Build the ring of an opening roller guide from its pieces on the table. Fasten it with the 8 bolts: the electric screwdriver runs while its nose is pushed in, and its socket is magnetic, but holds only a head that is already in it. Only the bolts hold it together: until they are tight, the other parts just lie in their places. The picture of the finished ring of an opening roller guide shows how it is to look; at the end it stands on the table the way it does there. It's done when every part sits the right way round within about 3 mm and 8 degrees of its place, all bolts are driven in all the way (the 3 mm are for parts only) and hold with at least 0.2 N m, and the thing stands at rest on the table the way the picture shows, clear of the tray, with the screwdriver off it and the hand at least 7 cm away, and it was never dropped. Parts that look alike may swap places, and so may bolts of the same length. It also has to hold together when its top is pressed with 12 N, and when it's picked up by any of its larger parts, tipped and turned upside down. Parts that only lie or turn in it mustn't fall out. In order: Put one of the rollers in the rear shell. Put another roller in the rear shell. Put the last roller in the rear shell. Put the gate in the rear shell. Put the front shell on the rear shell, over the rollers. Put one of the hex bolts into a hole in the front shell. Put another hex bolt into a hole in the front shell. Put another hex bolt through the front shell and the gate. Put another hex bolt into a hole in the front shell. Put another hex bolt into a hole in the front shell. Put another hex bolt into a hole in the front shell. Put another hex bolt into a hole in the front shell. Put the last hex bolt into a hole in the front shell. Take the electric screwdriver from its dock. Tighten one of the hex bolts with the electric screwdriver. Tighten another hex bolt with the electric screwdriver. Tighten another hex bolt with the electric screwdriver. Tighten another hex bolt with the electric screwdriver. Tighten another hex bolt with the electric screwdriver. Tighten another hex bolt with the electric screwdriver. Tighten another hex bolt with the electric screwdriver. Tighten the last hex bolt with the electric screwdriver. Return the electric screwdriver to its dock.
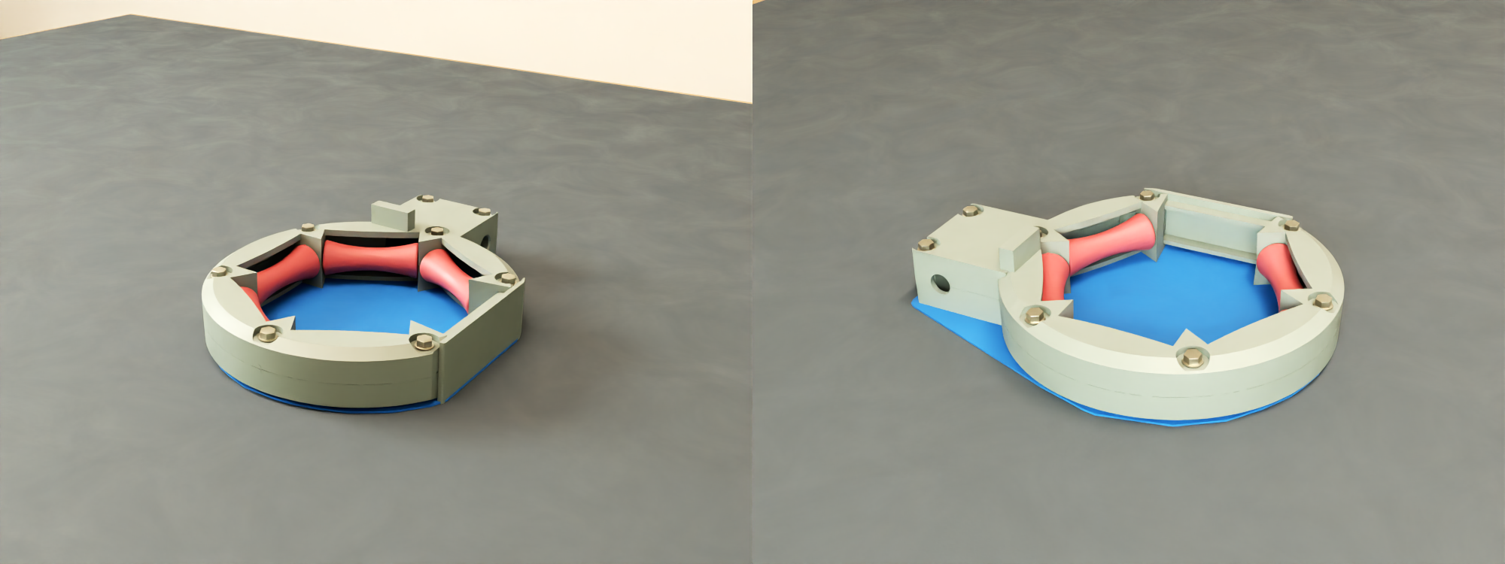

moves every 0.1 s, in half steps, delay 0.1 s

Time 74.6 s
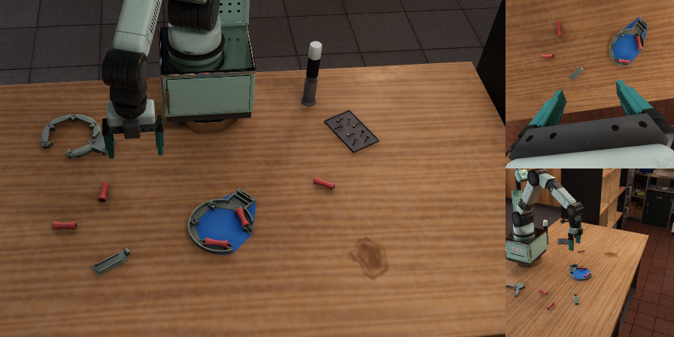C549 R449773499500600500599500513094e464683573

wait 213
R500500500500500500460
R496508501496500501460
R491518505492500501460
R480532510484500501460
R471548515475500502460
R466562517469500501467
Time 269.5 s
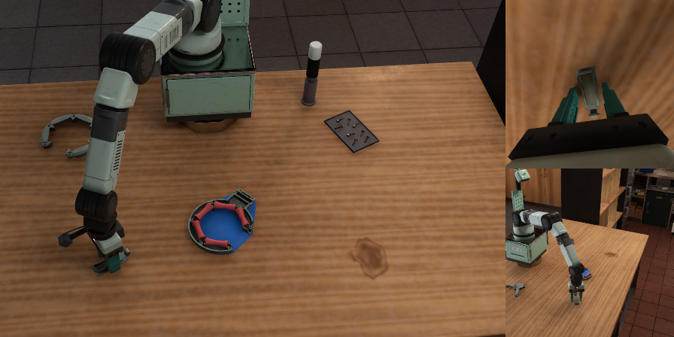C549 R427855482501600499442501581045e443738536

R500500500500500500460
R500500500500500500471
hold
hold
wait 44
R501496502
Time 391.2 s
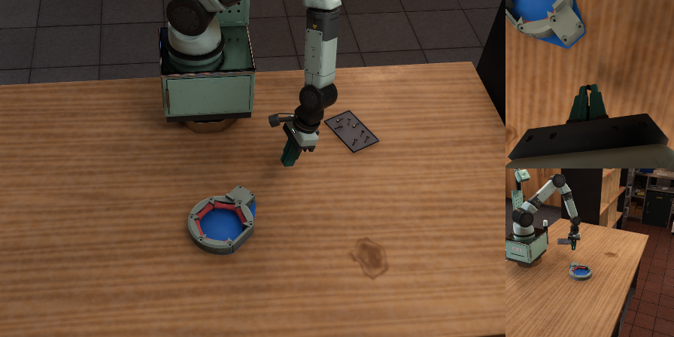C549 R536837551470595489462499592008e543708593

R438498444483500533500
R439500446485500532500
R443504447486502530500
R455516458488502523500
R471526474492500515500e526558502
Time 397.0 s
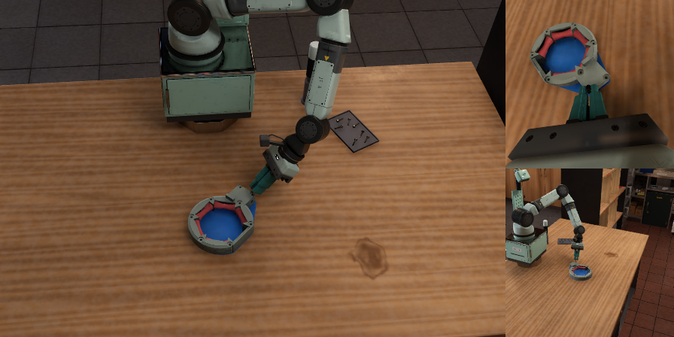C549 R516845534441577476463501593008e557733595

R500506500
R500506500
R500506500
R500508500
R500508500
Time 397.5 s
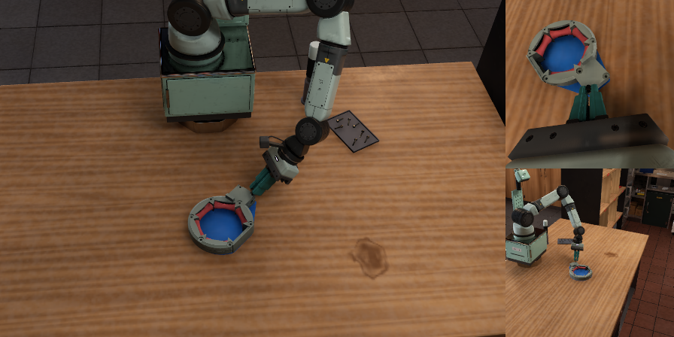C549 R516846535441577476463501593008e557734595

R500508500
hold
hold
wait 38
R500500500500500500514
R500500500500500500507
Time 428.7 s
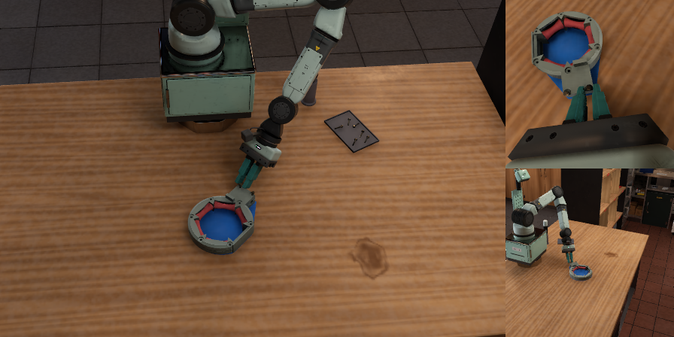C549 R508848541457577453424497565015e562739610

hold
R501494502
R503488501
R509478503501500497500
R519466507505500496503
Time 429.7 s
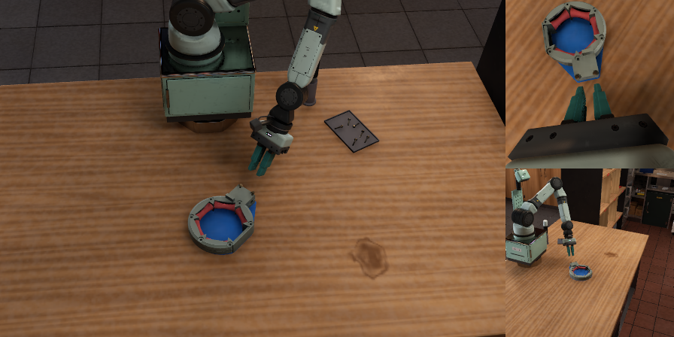C549 R519839546466587464424497565018e552717605

R575500552528500476500
R576502554528500476500
R574502556528500476500
R576502556528500474500
R572500555528500474500
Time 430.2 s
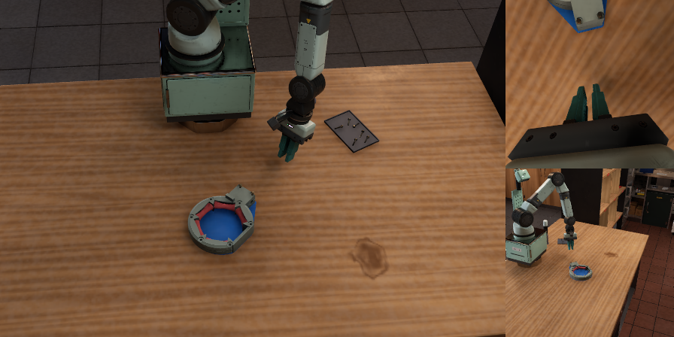C549 R539838560486598487424498565014e539703592

R570500555530500476500
R568500556528500476500
R569500558528500476500
R567500559530500476500
R569498560529502474500
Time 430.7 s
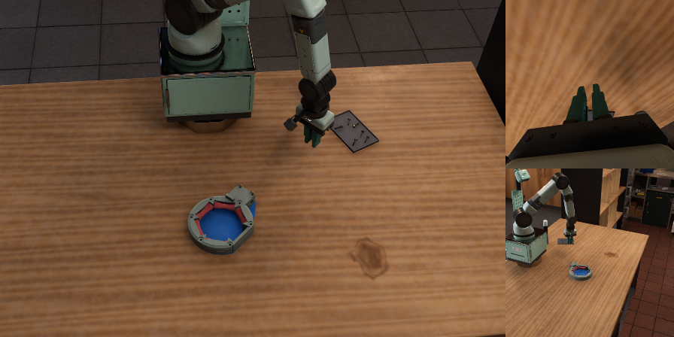C549 R558838575508599512423498564014e528703575

R571498559529502474500
R571500559529500474500
R571500557528500474500
R569500558528502476500
R566506561530500476500
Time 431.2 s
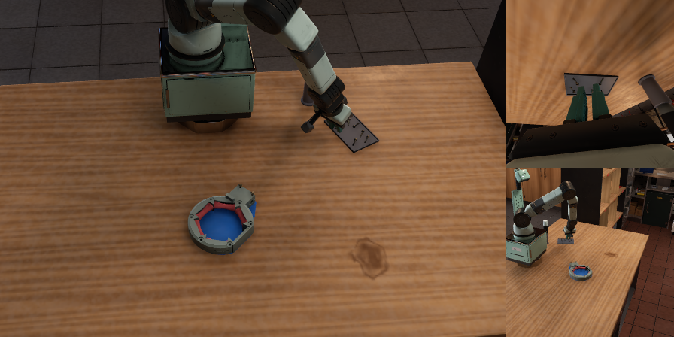C549 R577838591530588536423500564014e520716555

R560516563530500476500
R548526560526502477500
R533534550521502481500
R518542536517502486500
R509542522510502491500
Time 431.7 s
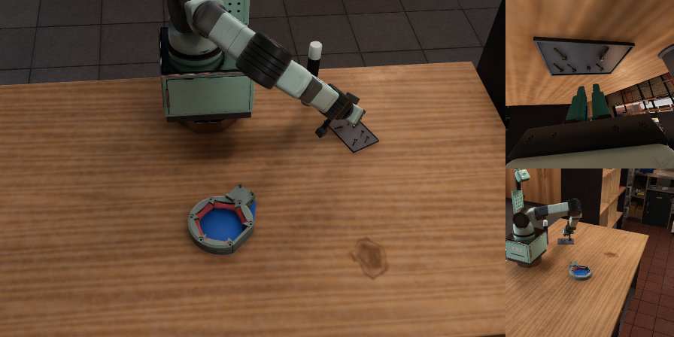C549 R591842606546570555423500564014e517744541

R504536511
R501524504
R501512502
R500506500
hold
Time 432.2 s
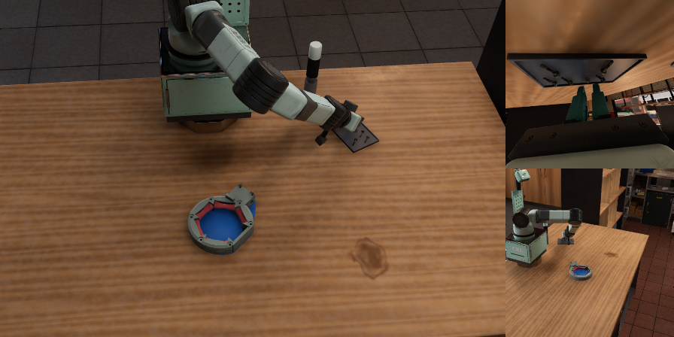C549 R593850609549565557424500565014e516757538

hold
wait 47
R500502500500496500500
R500504500500492500500
R500506500500490500500
R500506500
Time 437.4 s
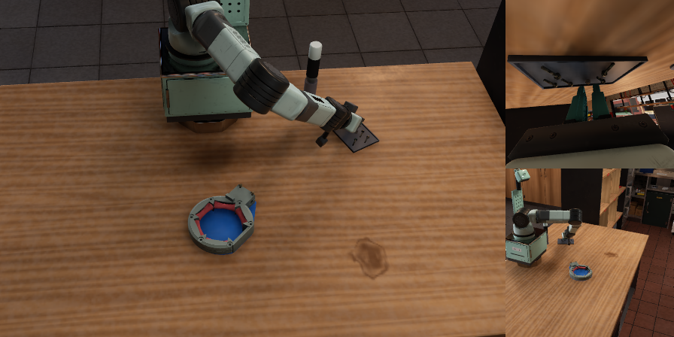C549 R593851609547566559422500563014e517757539

R500506500
hold
R504500499
hold
R502500499
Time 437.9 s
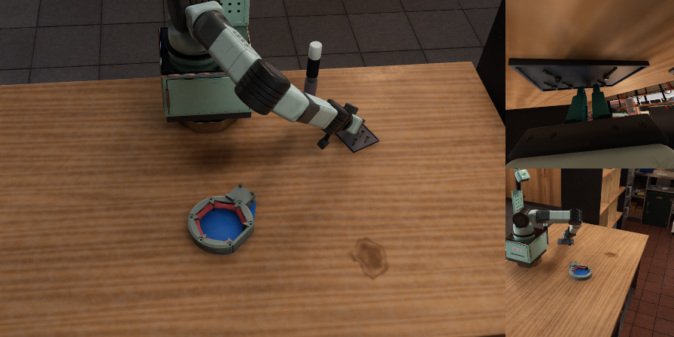C549 R593852609546566560420500561014e517758539

R500504500
R500506500
R501508502
R501508502
R500506500
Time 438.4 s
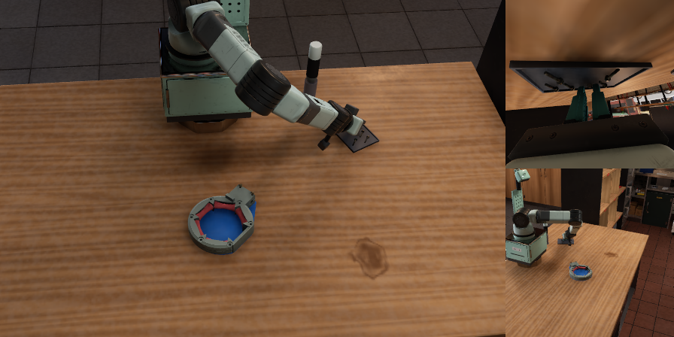C549 R593853609546566560420500561014e518759539

R500500500
hold
R500500500
hold
hold
hold
R500500500500500500486
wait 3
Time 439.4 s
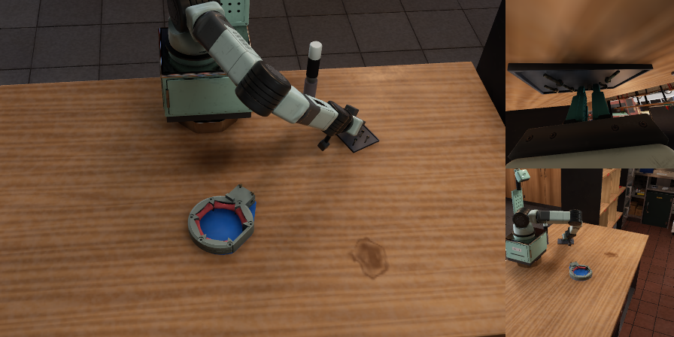C549 R593853609546566560420500561009e518759539

hold
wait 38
R499496498
R499488498
R496474493499502504500
R488458483495504510500
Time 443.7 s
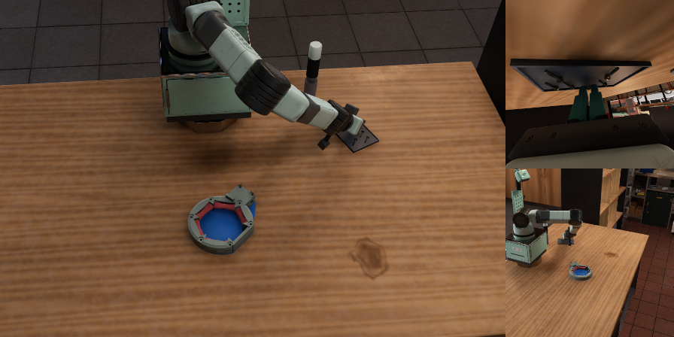C549 R593851608546566560421500561008e517758539

R477448467490508516500
R464450453488512523500
R453458439488514527500
R449472430486514530500
R444484423484514530500
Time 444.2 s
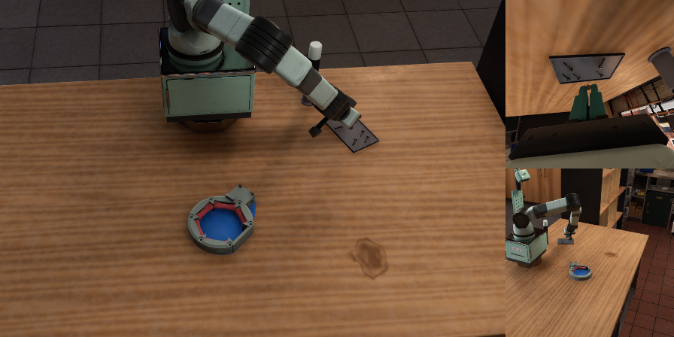C549 R584839596538579548428492569008e517732544

R442492422484514530500
R440496423484514530500
R437500419484514530500
R437502419484516530500
R436504417482516531500
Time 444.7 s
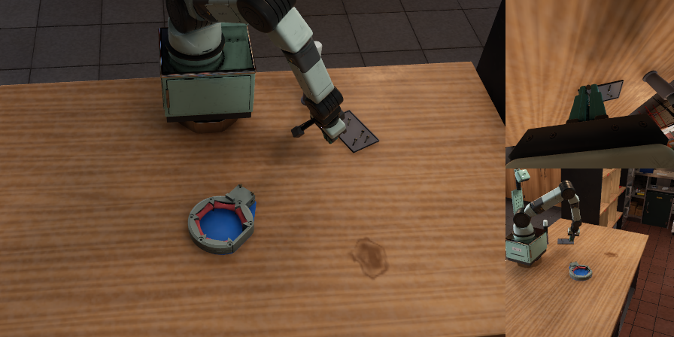C549 R567837575519593532442484580008e517712556

R437504421482514531500
R438504423484514530500
R438502423484514530500e534496535
R439502419483516533500
R441502418482514531500
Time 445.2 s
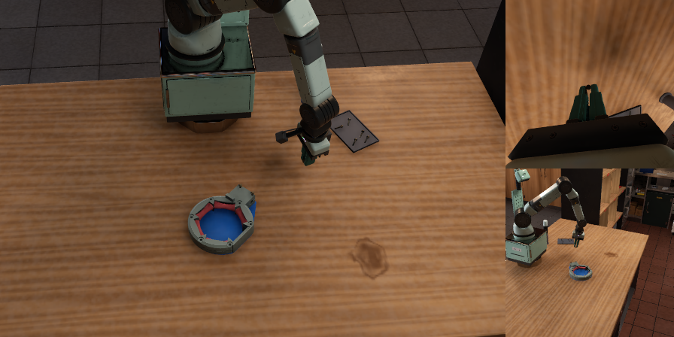C549 R550838554496598517459483590008e523707565

R440502416484514530500
R438500417484516530500
R437500419482516531500
R437500421484514530500
R435498420485514532500
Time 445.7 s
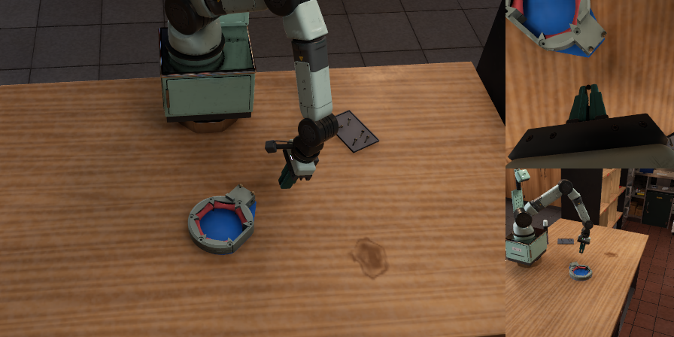C549 R534838532470595505477488597008e531712568

R437498421484514530500
R438502425484514528500
R445510433487512525500
R461518449489508518500
R475524468493504511500
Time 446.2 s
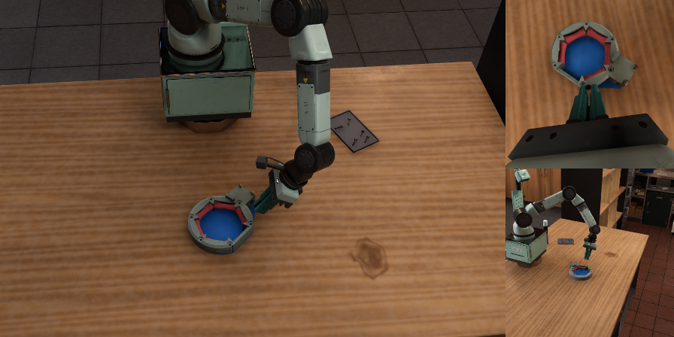C549 R518838512447585499492496600008e536724564

R489526487497502505500
R497522497
R500514500
R500508500
hold
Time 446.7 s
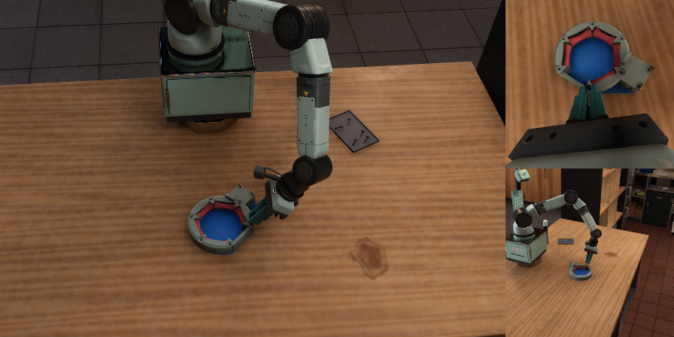C549 R515844509444583498494498600008e538732562

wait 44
R500502500
R500504500
R503506501
R503506501
R500506500
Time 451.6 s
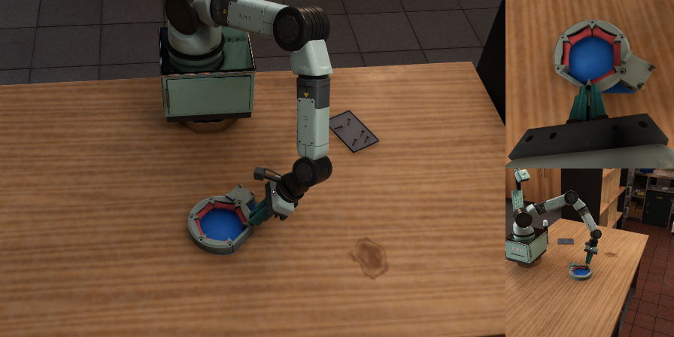C549 R516845510444583498493498600008e538733561

R500506500
R500506500
R500500500
hold
hold
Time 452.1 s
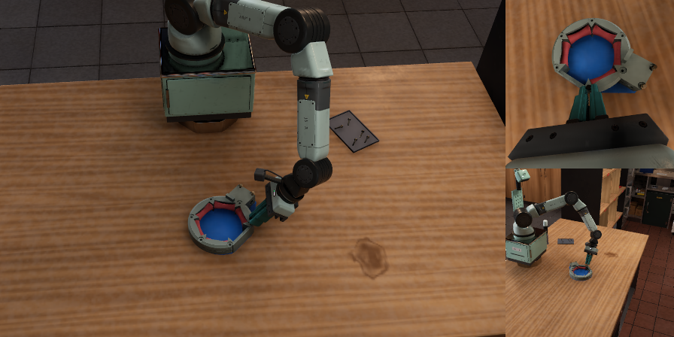C549 R516846510444583498493498600008e538734561

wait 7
R500498500
R500496500
hold
R501498502
R501500502
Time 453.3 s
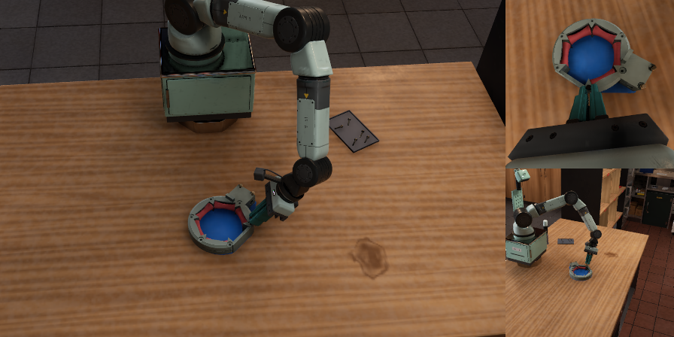C549 R516845510444583498493498600008e538733561

R500502500
R500506500
R500506500
R500506500
R500506500
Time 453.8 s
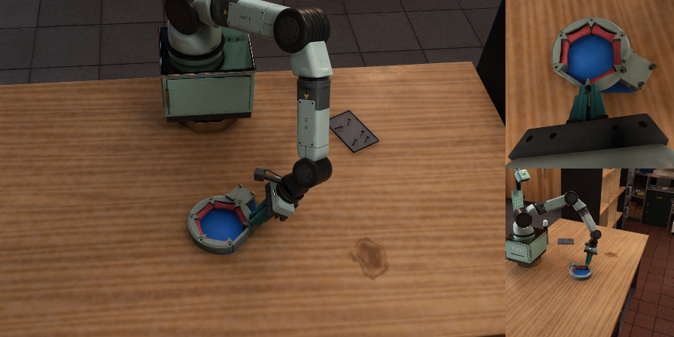C549 R516846510444583498493498600008e538734561

R500506500
hold
R500500500
hold
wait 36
R500500500500500500515
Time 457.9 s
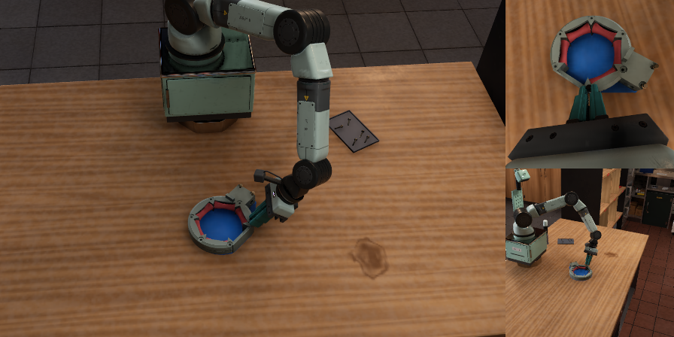C549 R516847510444583498493498600008e538734561

R500500500500500500507
hold
hold
hold
hold
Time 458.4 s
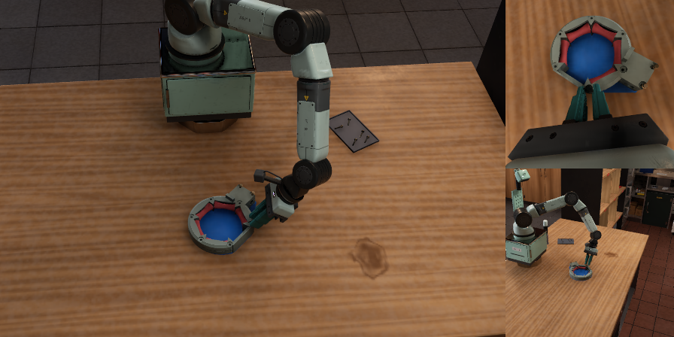C549 R516847510444583498493498600015e538734561

R500498500
R502490499
R504482501
R511470507497504499500
R514466512495506497500
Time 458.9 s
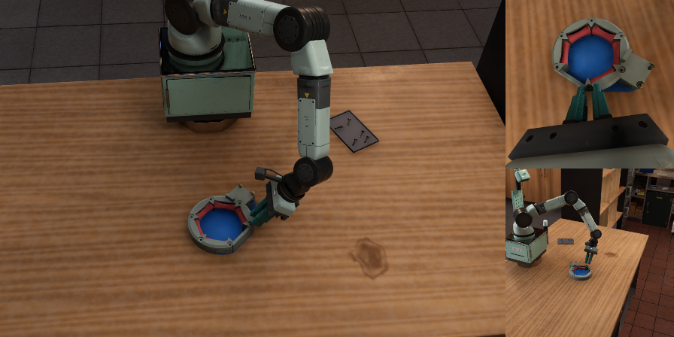C549 R516844510445583498494498600015e538733561

R509478510495504497500e483470499
Re465478475
R500500500e458484465
Re458488465
Re456492466
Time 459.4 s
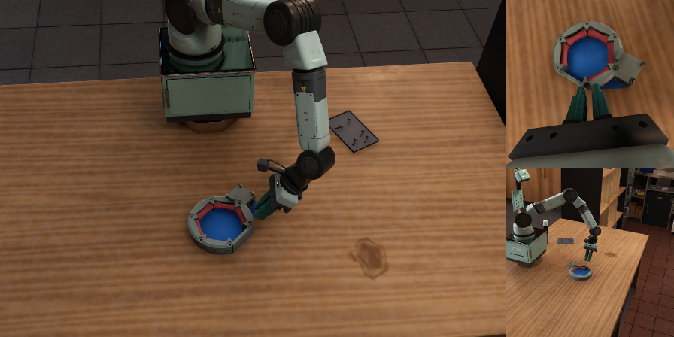C549 R518840512446584497496501600015e532726559

Re455494464
R500500500e453498465
Re451500463
R503498503500502500505e454502466
R516492516494510494500
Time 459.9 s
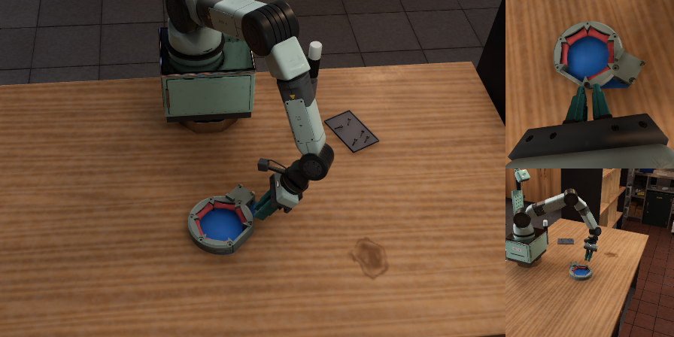C549 R518840512446584497496501600015e520724550

R532486534486518488500
R542486547481524487497
R544492551479526486500
R546496553478526484500
R548498552478526484500
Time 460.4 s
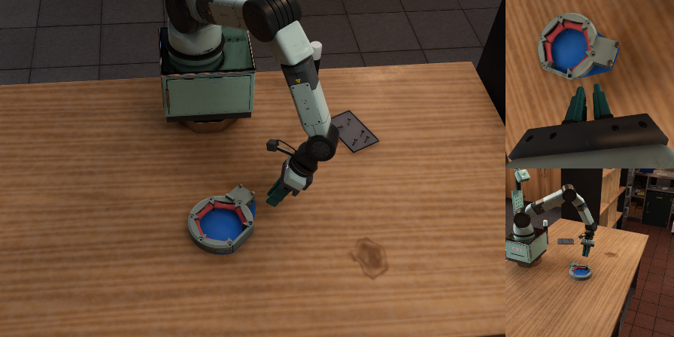C549 R528838522454589493516516597017e520718554

R544500551479526486500
R544500551479526486500
R545502551479526486500e531484545
R546502553478526484500
R547502554478526484500
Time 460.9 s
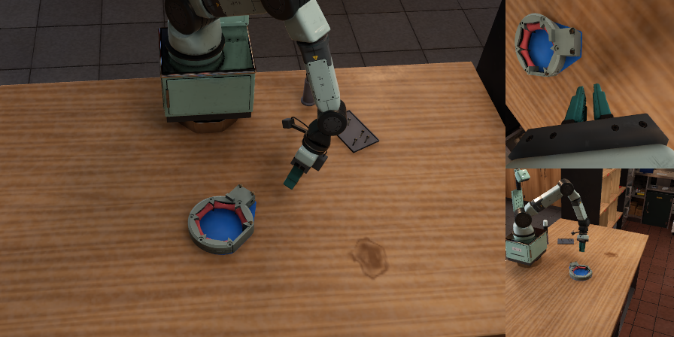C549 R540838536464592484542531585017e529712566

R546500553479526486500
R545498551479526486500
R544498551478526484500
R543498549478526484500
R544500551479526486500
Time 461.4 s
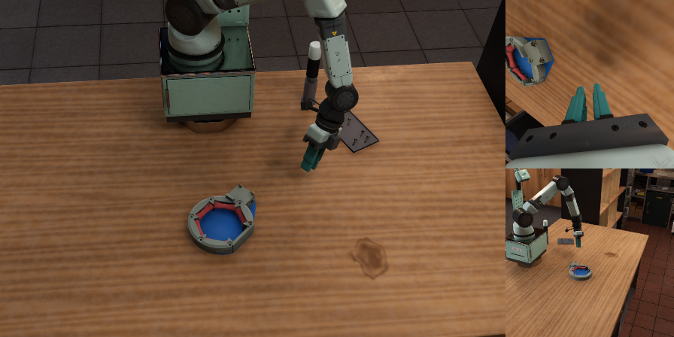C549 R553838550472592472566539564017e540709585

R545500549479526486500
R547500548478526484500
R545500549478526484500
R545500549478526484500
R543500549479526486500
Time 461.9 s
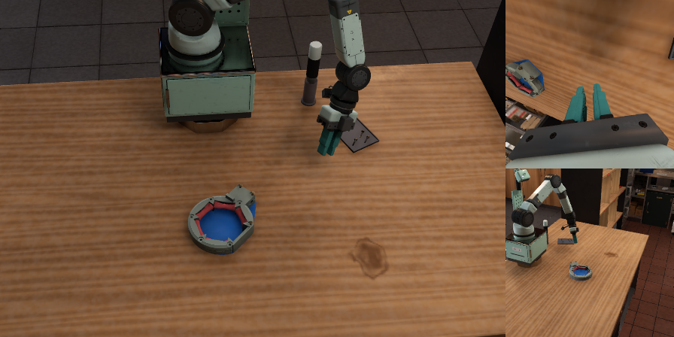C549 R566837565477588458586538534017e551713612

R545502551479526486500
R543500549479526486500
R544498551478526484500
R544500551478526484500
R543500549479526486500
